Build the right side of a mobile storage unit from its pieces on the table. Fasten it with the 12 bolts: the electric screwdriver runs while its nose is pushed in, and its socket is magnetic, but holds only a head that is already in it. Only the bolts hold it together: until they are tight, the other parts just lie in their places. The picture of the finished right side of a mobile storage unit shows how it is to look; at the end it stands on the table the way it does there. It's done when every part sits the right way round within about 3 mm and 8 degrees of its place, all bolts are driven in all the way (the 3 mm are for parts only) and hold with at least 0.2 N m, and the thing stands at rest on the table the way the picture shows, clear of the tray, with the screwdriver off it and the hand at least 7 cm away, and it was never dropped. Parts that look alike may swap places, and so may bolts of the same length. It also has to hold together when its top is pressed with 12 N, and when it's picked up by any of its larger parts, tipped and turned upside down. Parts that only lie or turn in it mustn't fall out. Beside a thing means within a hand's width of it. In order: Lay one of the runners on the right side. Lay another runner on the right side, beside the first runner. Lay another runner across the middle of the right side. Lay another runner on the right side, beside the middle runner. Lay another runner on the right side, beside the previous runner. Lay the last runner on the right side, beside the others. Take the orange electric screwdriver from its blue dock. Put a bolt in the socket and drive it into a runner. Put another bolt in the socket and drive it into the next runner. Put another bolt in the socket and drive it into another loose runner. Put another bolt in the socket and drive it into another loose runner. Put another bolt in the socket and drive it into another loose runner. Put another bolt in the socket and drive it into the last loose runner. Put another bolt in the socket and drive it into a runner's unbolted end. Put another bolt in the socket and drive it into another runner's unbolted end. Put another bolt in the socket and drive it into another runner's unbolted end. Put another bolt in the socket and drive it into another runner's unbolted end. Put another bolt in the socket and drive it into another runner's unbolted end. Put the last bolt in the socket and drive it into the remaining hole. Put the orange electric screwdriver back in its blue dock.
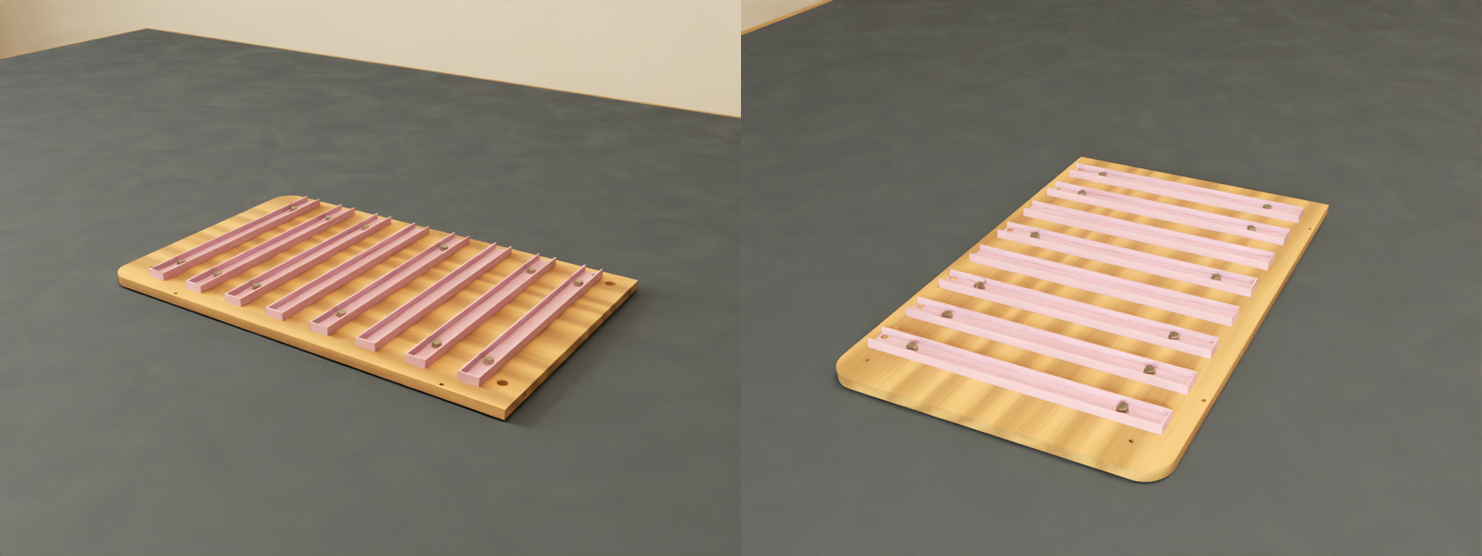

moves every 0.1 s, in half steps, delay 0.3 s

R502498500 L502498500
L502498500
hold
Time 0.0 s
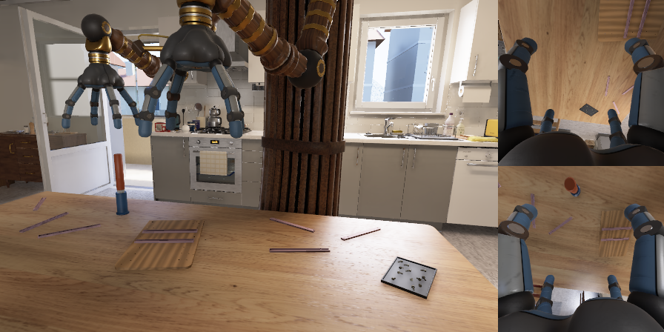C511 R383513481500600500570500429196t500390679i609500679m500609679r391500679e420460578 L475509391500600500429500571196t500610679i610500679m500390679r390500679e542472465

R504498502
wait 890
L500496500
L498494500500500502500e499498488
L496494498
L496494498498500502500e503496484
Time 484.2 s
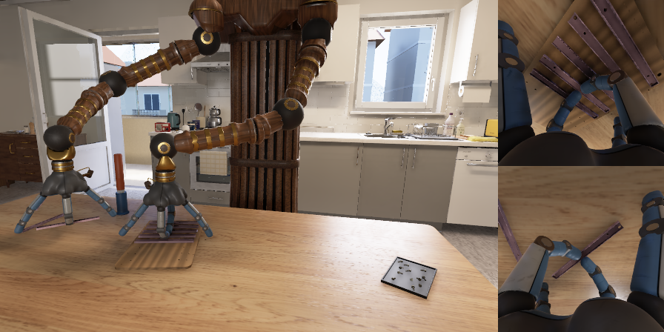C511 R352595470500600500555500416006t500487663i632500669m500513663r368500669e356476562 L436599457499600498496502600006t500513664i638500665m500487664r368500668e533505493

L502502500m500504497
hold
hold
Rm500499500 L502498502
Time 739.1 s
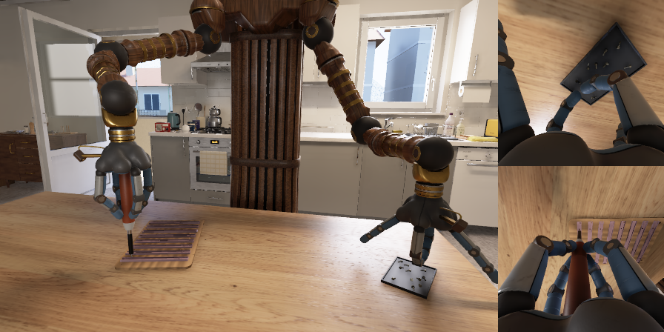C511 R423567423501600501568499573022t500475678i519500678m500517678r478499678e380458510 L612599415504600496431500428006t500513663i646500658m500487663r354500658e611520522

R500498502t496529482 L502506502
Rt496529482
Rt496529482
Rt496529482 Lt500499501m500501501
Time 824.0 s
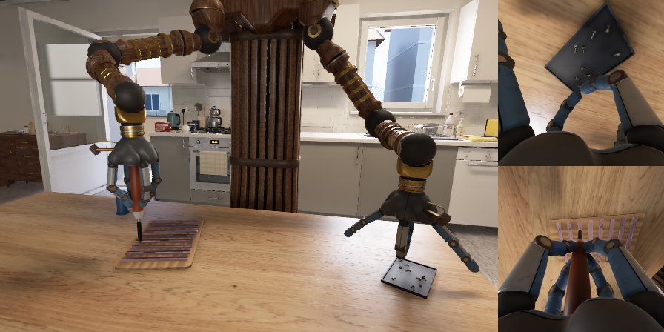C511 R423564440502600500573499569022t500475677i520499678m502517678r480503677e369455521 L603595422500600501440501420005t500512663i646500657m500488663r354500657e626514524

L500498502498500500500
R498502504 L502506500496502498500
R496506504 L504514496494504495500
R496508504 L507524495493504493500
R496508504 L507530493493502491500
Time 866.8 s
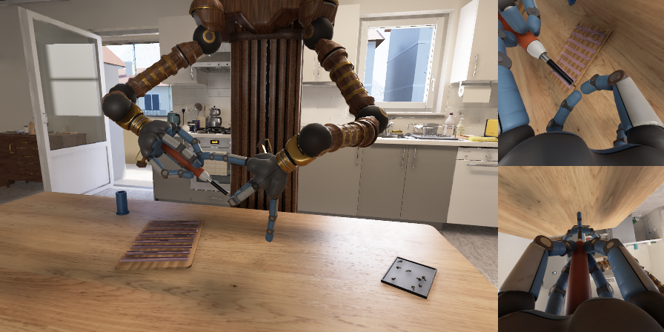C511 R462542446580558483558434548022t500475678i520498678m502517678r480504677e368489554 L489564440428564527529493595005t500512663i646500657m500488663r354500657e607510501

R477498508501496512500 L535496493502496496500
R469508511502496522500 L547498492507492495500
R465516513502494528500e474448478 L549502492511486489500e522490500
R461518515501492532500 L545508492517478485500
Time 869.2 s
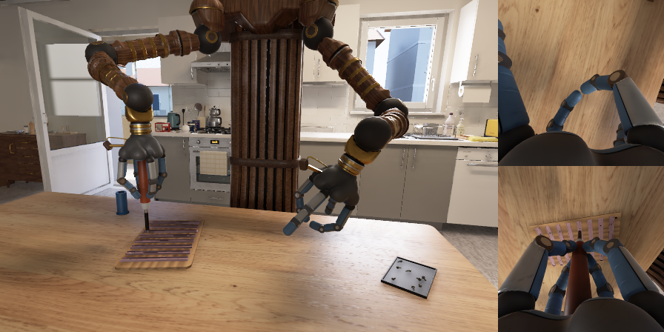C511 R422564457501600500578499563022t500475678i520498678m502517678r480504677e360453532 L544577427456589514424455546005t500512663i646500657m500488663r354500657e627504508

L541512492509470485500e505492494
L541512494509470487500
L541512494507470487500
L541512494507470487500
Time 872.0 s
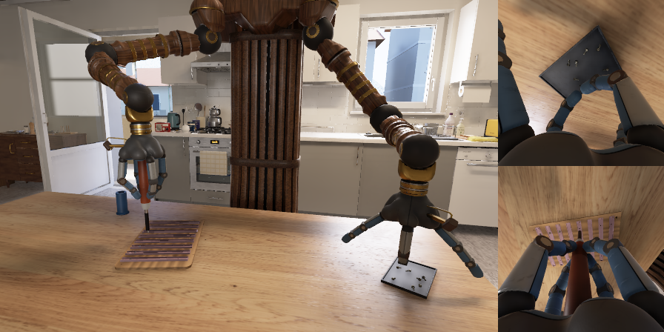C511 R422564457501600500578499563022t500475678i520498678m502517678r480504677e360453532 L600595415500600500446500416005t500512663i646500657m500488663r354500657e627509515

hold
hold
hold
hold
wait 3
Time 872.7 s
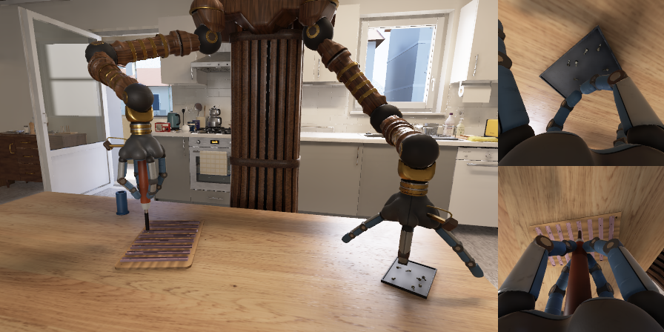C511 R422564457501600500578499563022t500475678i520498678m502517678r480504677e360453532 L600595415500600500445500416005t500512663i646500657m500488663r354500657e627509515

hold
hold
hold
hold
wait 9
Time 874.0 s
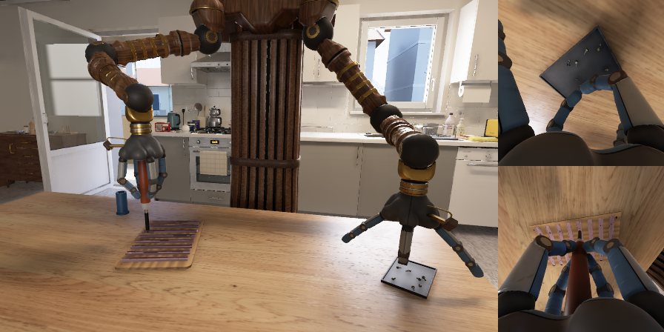C511 R422564457501600500578499563022t500475678i520498678m502517678r480504677e360453532 L600595415500600500445500416005t500512663i646500657m500488663r354500657e627509515

hold
hold
hold
hold
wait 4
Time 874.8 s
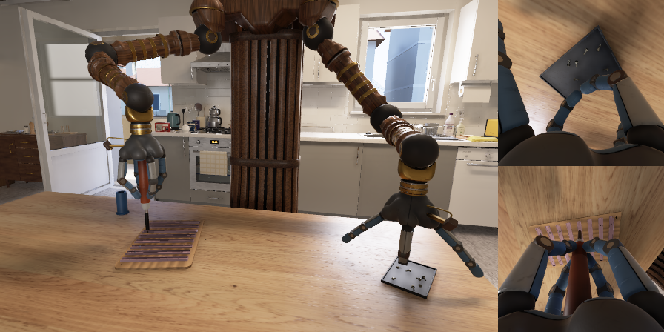C511 R422564457501600500578499563022t500475678i520498678m502517678r480504677e360453532 L600595415500600500445500416005t500512663i646500657m500488663r354500657e627509515

hold
hold
hold
hold
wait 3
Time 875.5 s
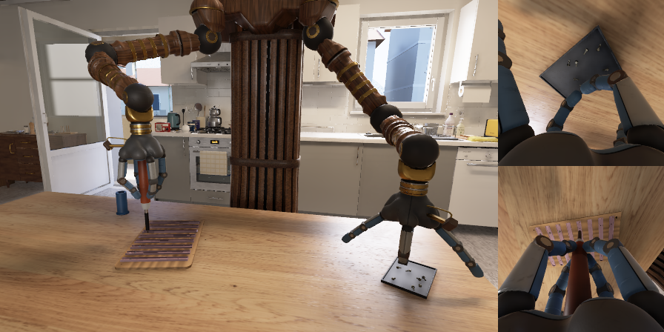C511 R422564457501600500578499563022t500475678i520498678m502517678r480504677e360453532 L600595415500600500445500416005t500512663i646500657m500488663r354500657e627509515

hold
hold
hold
hold
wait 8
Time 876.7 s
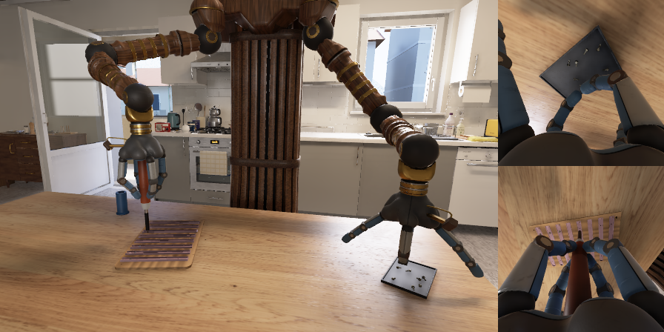C511 R422564457501600500578499563022t500475678i520498678m502517678r480504677e360453532 L600595415500600500445500416005t500512663i646500657m500488663r354500657e627509515

hold
hold
hold
hold
hold
hold
hold
hold
Rr536493473
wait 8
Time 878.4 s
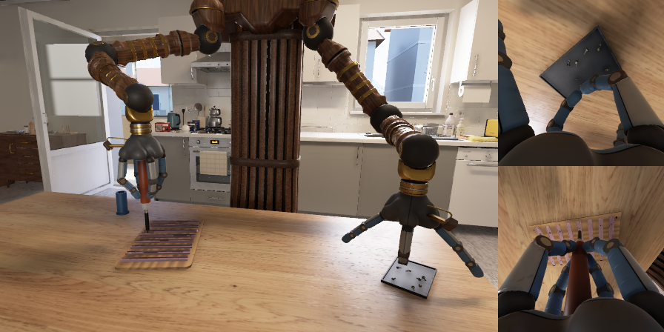C511 R422564457501600500578499563022t500475678i520498678m502516678r480504677e360453532 L600595415500600500445500416005t500512663i646500657m500488663r354500657e627509515

hold
hold
hold
hold
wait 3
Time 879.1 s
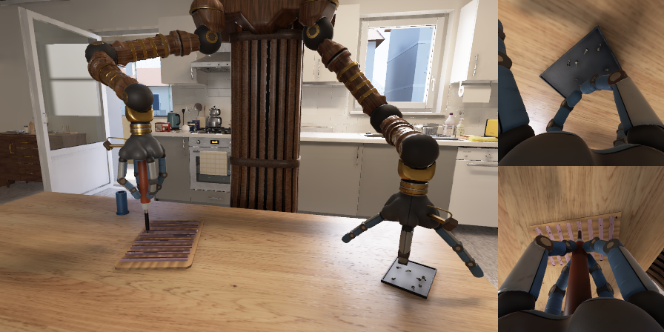C511 R422564457501600500578499563022t500475678i520498678m502516678r480504677e360453532 L600595415500600500445500416005t500512663i646500657m500488663r354500657e627509515

hold
hold
hold
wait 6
Ri458501468
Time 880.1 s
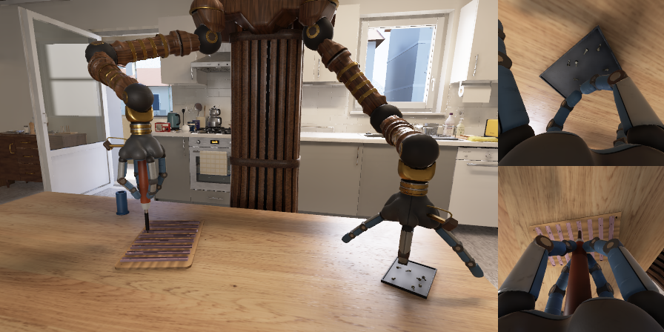C511 R422564457501600500578499563022t500475678i520498678m502516678r480504677e360453532 L600595415500600500445500416005t500512663i646500657m500488663r354500657e627509515

hold
hold
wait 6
R500498504
R498504502 L502502500498502498500
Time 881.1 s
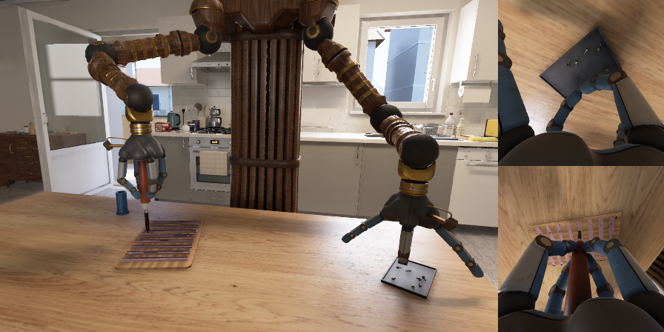C511 R422564457501600500578499563022t500475678i520498678m502516678r480504677e360453532 L600595415500600500445500416005t500512663i646500657m500488663r354500657e627509515

R498508502 L504510498496502496500e482510500
R498510502 L508518497493506493500e471522508
R496508502 L508524497493508491500e469524509
R498504504 L506522499495504492500
R500500504 L502518502496502496500e478512500
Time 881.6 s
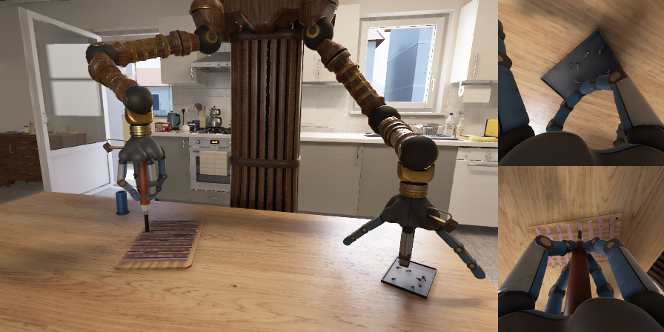C511 R421567457502600500578499563022t500475678i520498678m502516678r480504677e361455532 L602598414504600497443499418005t500512663i646500657m500488663r354500657e624511517

R500500502 L502514502
L500510502t500497500m500503500
L502504502t500495500m500505500
R498500500 Lr501500501
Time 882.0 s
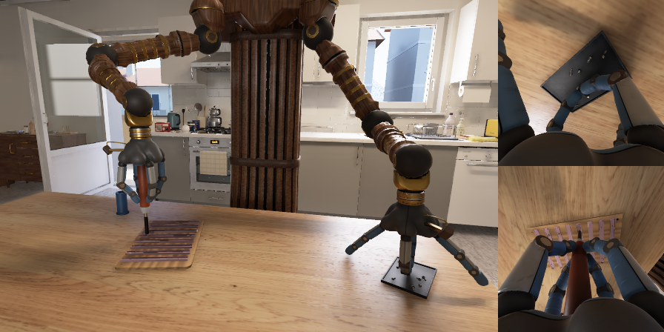C511 R421568457502600500578499563022t500475678i520498678m502516678r480504677e361455532 L602602414506600495441500419005t500512663i646500657m500488663r353500657e620515518

R500500500 Lm500501500
Lt500498499i498500502m500503498r504500503
R504500502 Lt500498498i495500504m500504497r507500506
R504500504 L500500502i493500506
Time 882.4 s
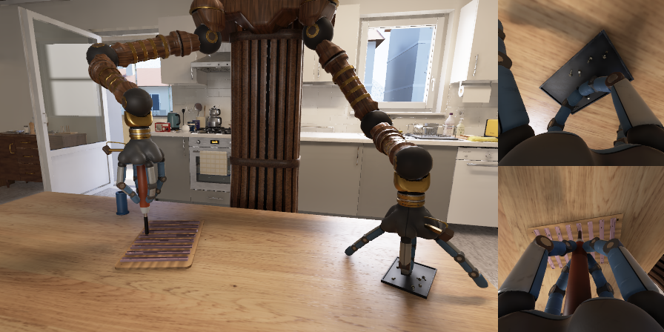C511 R421568457502600500578499563022t500475678i520498678m502516678r480504677e361455532 L603602414506600495442499419000t500508663i646500657m500492663r353500656e619515518

R501500506 Li492500506r507500506
R497500506 Li493500505r508500506
R498500504500500500500 Li493500505
R498500502 L504498502i494500504
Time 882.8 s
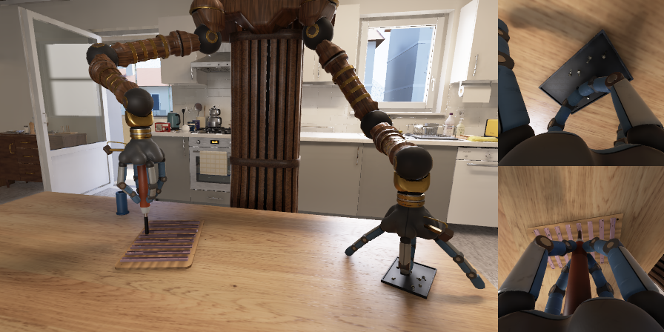C511 R421568457501600500578499563022t500475678i520498678m502516678r480504677e361455532 L602602414505600496441499419000t500508662i639500663m500493662r354500657e619515518

R498500500 Li495500504r508500506
R498500498 Li495500504
R502500496 L502498500i495500503
R504500498 Li495500503
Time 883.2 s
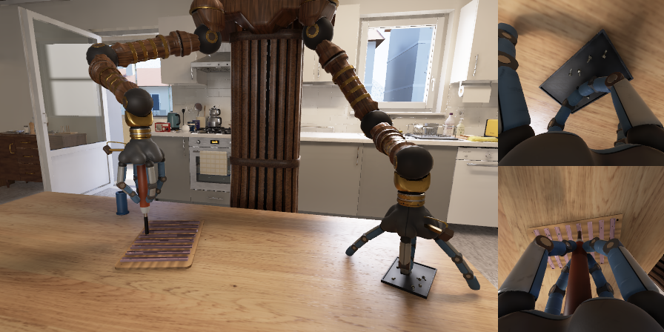C511 R421568457501600500578499563022t500475678i520498678m502516678r480504677e361455533 L603602414505600496441499419000t500508662i632500668m500493662r356500659e620515518

R506500503
R504500504m500463472
R500500504t500529481
R498502504
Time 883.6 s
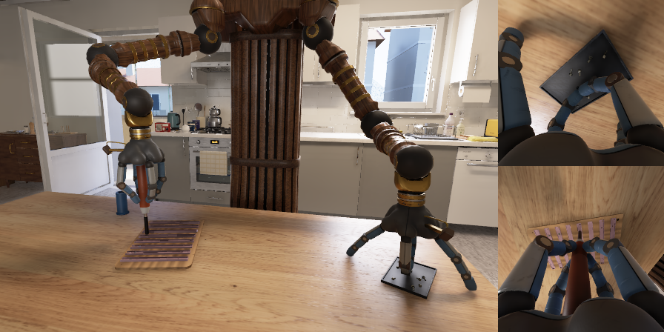C511 R421568457501600501578499563022t500475678i520498678m502516678r480504677e361455532 L603602414505600496441499419000t500508662i627500671m500493662r357500659e620515518

Ri458502468
R500504502
hold
hold
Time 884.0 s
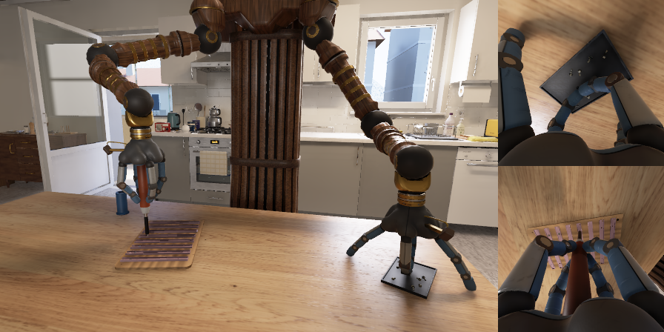C511 R421568457501600500578499563022t500475678i520498678m502516678r480504677e361456532 L603602414505600496441499419000t500508662i626500672m500493662r357500659e620515518

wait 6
R500496502
R500490502
R502486502
R504480500
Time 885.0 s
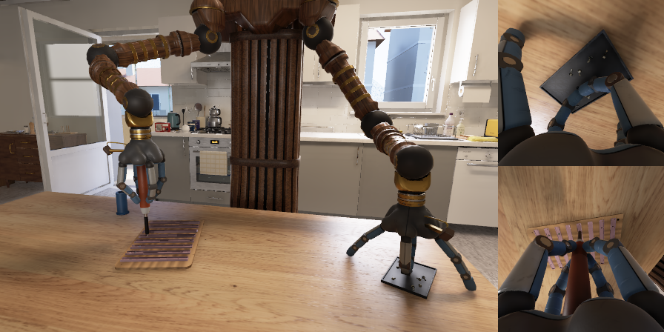C511 R421568457501600500578499563022t500475678i520498678m502516678r480504677e361455532 L603602414505600496441499419000t500508662i626500672m500493662r357500659e620515518

R502484502
hold
hold
R502496500
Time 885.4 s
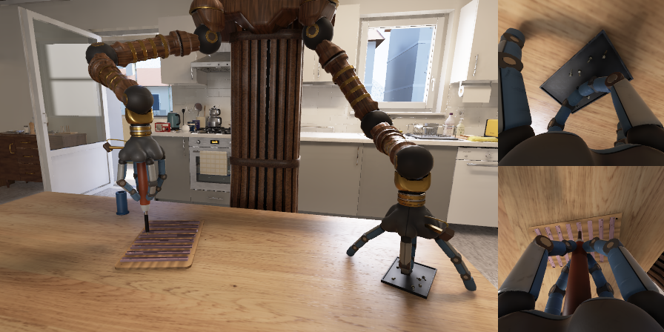C511 R422565457501600500578499563022t500475678i520498678m502516678r480504677e361454532 L603602414505600496441499419000t500508662i626500672m500493662r357500659e620515518

hold
hold
hold
hold
hold
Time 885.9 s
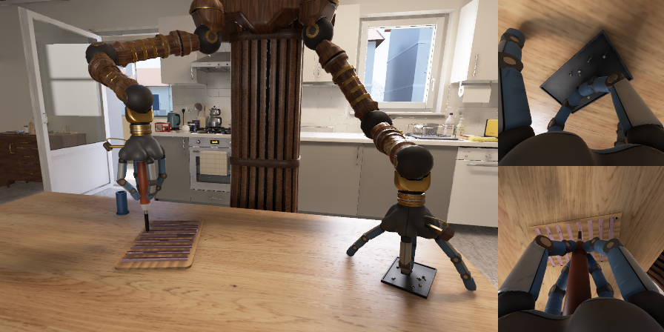C511 R422565457501600500578499563022t500475678i520498678m502516678r480504677e361454532 L603602414505600496441499419000t500508662i626500672m500493662r357500659e620515518

hold
hold
hold
hold
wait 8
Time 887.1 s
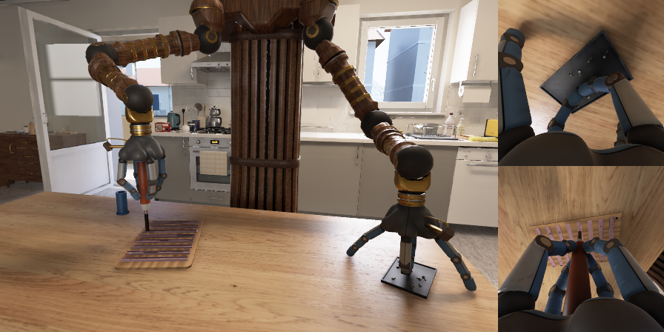C511 R422565457501600500578499563022t500475678i520498678m502516678r480504677e361454532 L603602414505600496441499419000t500508662i626500672m500493662r357500659e620515518

hold
Rm501463472
hold
hold
hold
Rt500530481
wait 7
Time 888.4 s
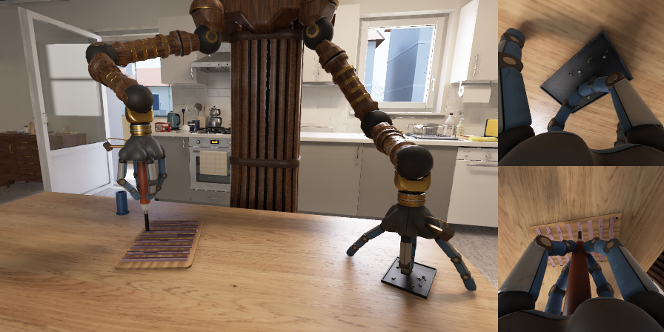C511 R422565457501600500578499563022t500475678i520498678m502516678r480504677e361454532 L603602414505600496441499419000t500508662i626500672m500493662r357500659e620515518

hold
Lm500503498
hold
hold
hold
Rr536493474
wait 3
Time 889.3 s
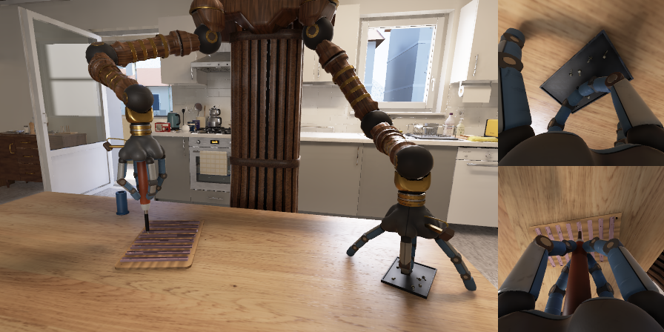C511 R422565457501600500578499563022t500475678i520498678m502516678r480504677e361454532 L603602414505600496441499419000t500508662i626500672m500493662r357500659e620515518

hold
hold
hold
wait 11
Rr536492474
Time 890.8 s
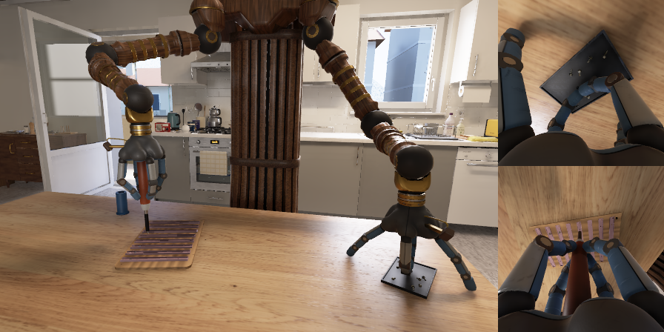C511 R422565457501600500578499563022t500475678i520498678m502516678r480504677e361454532 L603602414505600496441499419000t500508662i626500672m500493662r357500659e620515518

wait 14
Rm500463473
hold
hold
hold
hold
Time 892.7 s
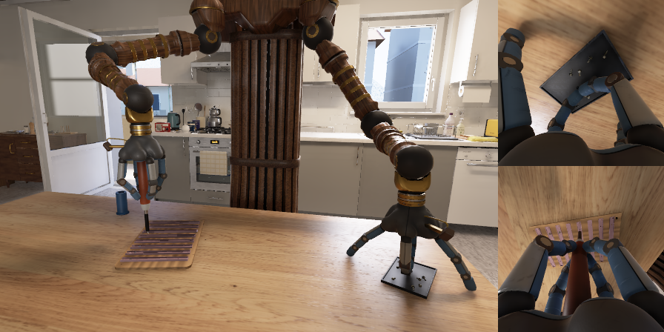C511 R422565457501600500578499563022t500475678i520498678m502516678r480504677e361454532 L603602414505600496441499419000t500508662i626500672m500493662r357500659e620515518

hold
hold
hold
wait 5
Ri458501468
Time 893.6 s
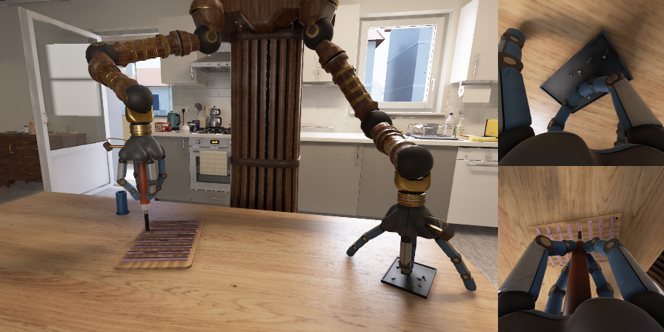C511 R422565457501600500578499563022t500475678i520498678m502516678r480504677e361454532 L603602414505600496441499419000t500508662i626500672m500493662r357500659e620515518

hold
hold
hold
hold
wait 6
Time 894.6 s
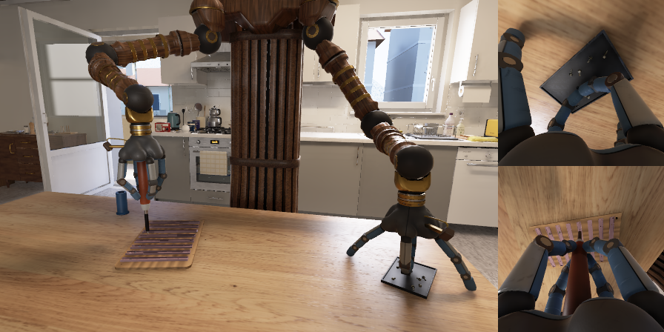C511 R422565457501600500578499563022t500475678i520498678m502516678r480504677e361454532 L603602414505600496441499419000t500508662i626500672m500493662r357500659e620515518

hold
hold
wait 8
Rt500530480
hold
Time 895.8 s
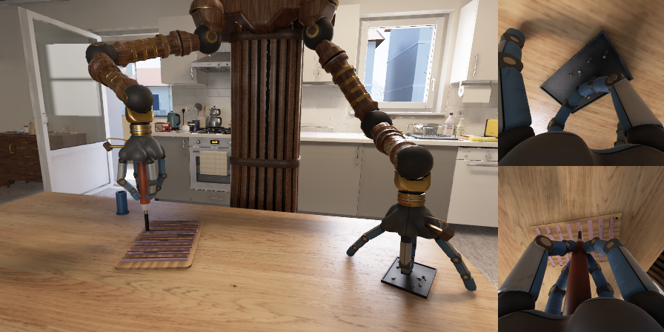C511 R422565457501600500578499563022t500475678i520498678m502516678r480504677e361454532 L603602414505600496441499419000t500508662i626500672m500493662r357500659e620515518

Rm501464473
hold
hold
hold
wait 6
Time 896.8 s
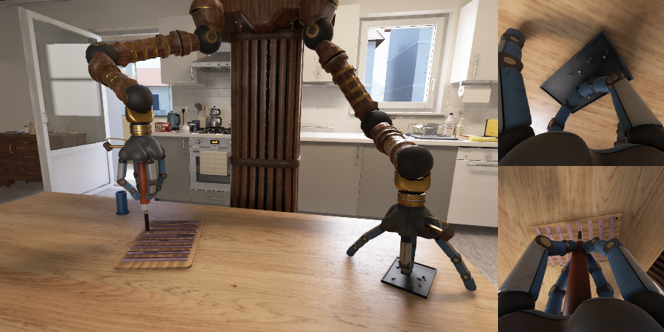C511 R422565457501600500578499563022t500475678i520498678m502516678r480504677e361454532 L603602414505600496441499419000t500508662i626500672m500493662r357500659e620515518

hold
hold
hold
hold
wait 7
